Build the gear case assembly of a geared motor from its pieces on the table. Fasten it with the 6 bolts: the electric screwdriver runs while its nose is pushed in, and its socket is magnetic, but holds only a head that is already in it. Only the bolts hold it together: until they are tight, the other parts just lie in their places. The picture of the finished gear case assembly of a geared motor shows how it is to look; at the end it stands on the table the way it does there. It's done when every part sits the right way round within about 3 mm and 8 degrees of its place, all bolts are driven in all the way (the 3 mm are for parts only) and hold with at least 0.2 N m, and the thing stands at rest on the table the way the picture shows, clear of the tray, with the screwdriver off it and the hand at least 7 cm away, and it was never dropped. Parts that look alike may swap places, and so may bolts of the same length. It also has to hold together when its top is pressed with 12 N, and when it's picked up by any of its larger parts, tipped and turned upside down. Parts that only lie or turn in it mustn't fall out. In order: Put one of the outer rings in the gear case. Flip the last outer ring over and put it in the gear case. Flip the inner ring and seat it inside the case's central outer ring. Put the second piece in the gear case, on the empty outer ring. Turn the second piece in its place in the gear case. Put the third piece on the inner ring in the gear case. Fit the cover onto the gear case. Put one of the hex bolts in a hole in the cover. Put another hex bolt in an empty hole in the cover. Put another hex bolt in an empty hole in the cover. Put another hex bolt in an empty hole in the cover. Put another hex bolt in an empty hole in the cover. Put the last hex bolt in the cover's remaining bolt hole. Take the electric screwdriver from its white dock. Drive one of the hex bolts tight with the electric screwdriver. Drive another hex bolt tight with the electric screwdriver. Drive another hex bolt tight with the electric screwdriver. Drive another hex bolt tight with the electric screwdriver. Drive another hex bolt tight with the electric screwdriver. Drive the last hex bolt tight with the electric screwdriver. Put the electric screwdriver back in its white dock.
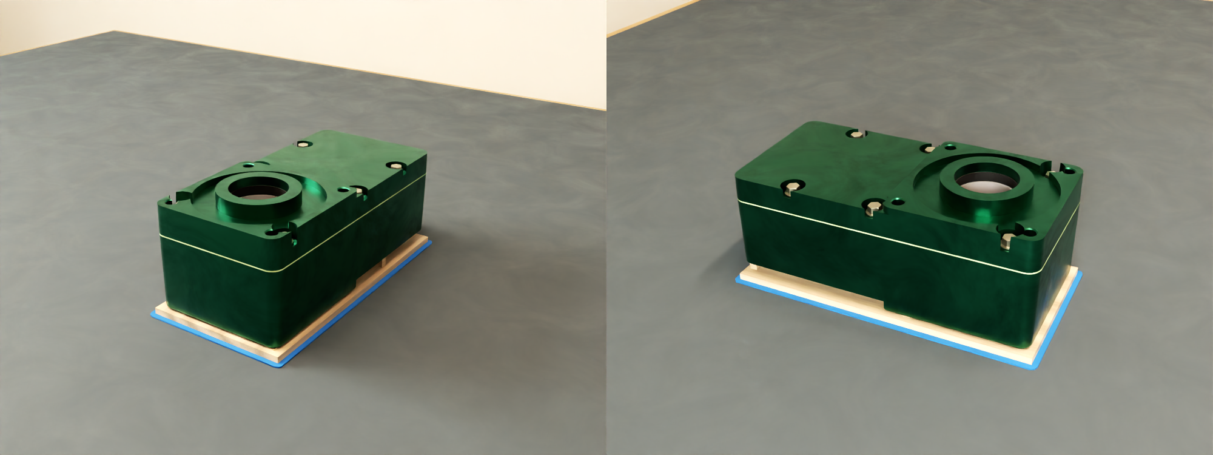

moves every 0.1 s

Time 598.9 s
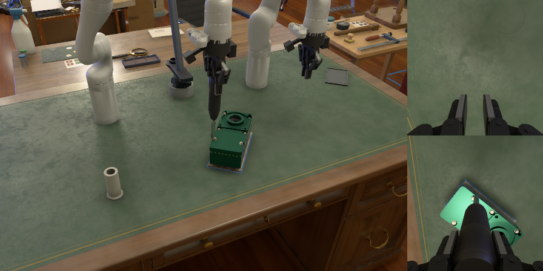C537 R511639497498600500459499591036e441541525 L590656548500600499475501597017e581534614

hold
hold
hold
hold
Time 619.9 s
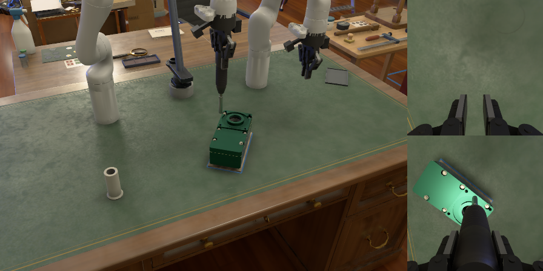C537 R516631523499600499460501592035e440538536 L590656547500600499475501597017e581534614

R508495535
R505501520
R502505508
hold
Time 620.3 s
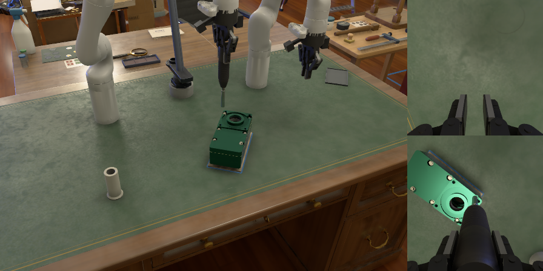C537 R518632531499600499460501592035e441538538 L590656548500600499475501597017e581534614

hold
hold
hold
hold
R500499500
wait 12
R502502501
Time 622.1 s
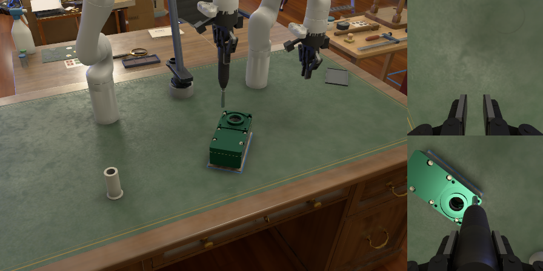C537 R518632531500600499460501592035e441538538 L590656547500600499475501597017e581534614

R505507503
R506512503501500501500
R504513502
R502511500
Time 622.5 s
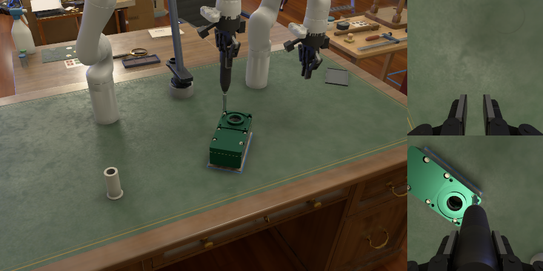C537 R520637532499600500460500592035e444539537 L590656547500600499475501597017e581534614

R501507500
R500504499
R500503499
R499503500
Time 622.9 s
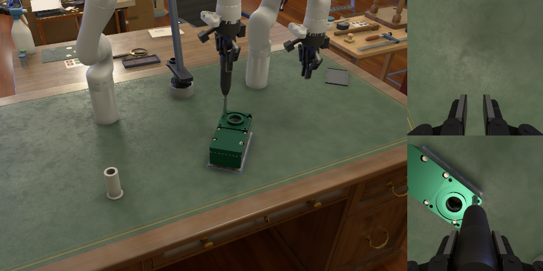C537 R520639532499600500460500592035e445539537 L590656548500600499475501597017e581534614

R499503501
R499504501
R500505501
R500506500
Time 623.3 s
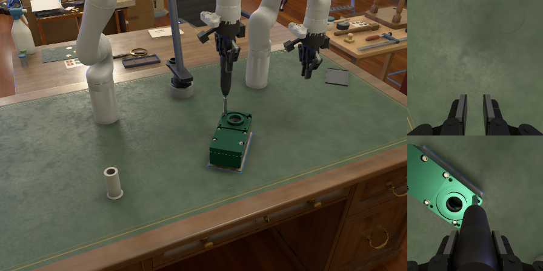C537 R520640532499600499460500592035e444539537 L590656547500600499475501597017e581534614

R499507500
R499507500
R499508500
hold
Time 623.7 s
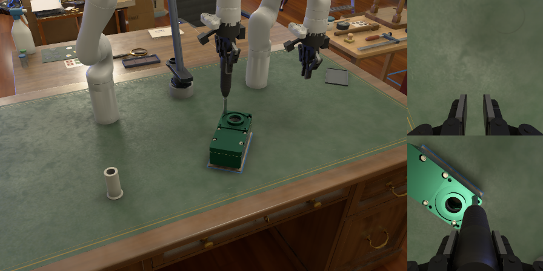C537 R520641532499600500460500592035e445539536 L590656547500600499475501597017e581534614

R499505500
hold
hold
hold
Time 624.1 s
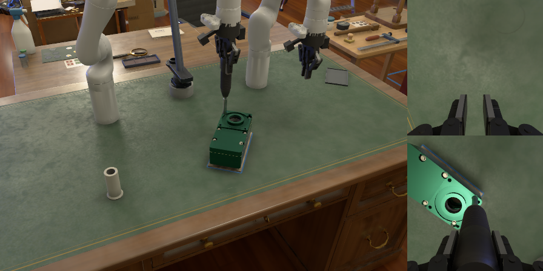C537 R520641532499600500460500592035e445539536 L590656547500600499475501597017e581534614

R500505500
hold
hold
hold
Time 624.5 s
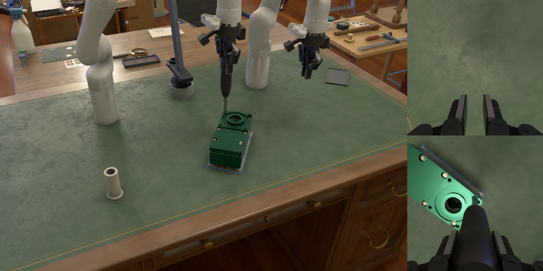C537 R520642532499600500460500592035e445539536 L590656547500600499475501597017e581534614

R499505499
R499505500
R499505500
hold
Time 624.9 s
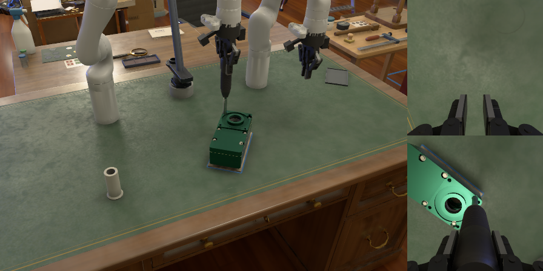C537 R520642532499600500460500592035e445539536 L590656547500600499475501597017e581534614

R499505500
hold
hold
hold
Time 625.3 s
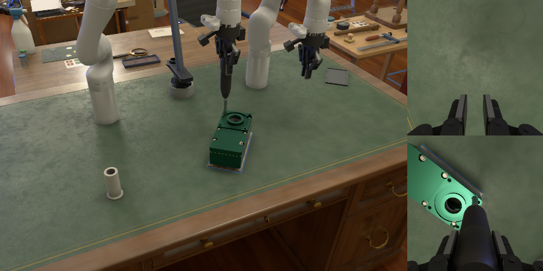C537 R520642532499600500460500592035e445539536 L590656547500600499475501597017e581534614

R499505500
hold
hold
hold
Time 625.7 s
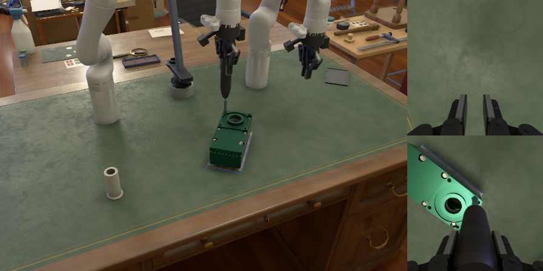C537 R520642532499600500460500592035e445539536 L590656547500600499475501597017e581534614

R500505499
hold
hold
hold
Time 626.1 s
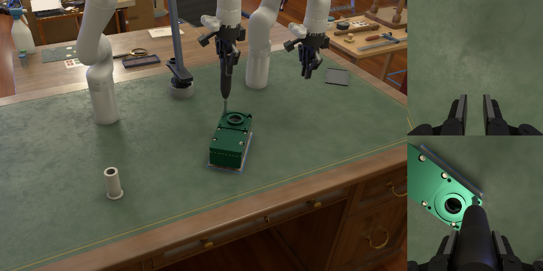C537 R520643532499600500460500592035e446540536 L590656547500600499475501597017e581534614

R499505500
hold
hold
hold
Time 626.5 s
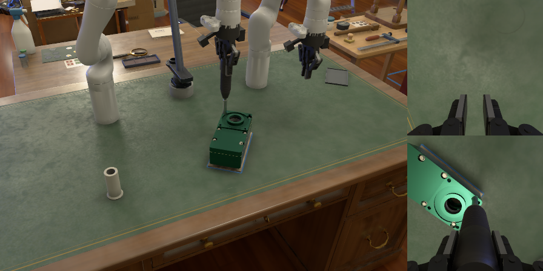C537 R520643532499600500460500592035e445539536 L590656547500600499475501597017e581534614

R500505500
hold
hold
hold
